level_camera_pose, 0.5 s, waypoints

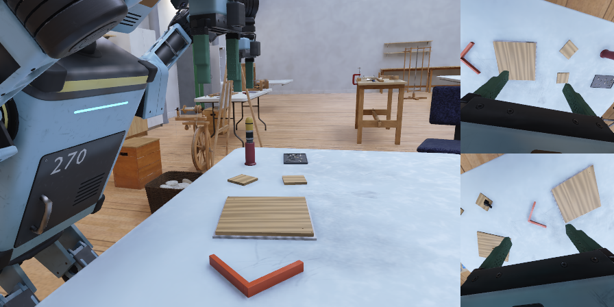R -19 12 619, -1 100 0, 39 0 92, 110. L 36 51 959, 0 100 1, 31 -1 95, 110. Base. Camera 385, -1 24 97, 100 4 0
R495503405499600500539500592110 L509513490500600501531499595110 B500500500

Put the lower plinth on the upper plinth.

R498517380499600500574501567072
